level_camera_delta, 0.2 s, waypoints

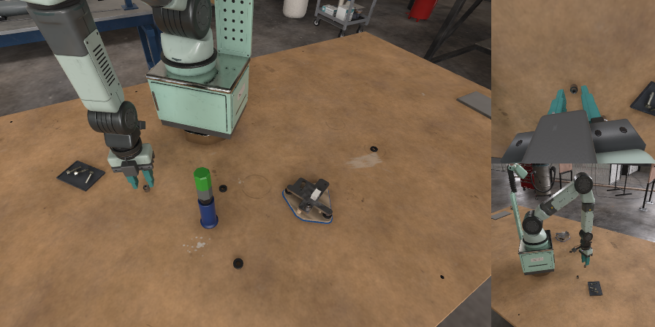R -270 559 425, 0 100 -1, -99 0 -15, 31. Camera 605, 2 75 67, 100 -3 0

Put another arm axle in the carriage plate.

R498503504500500500500
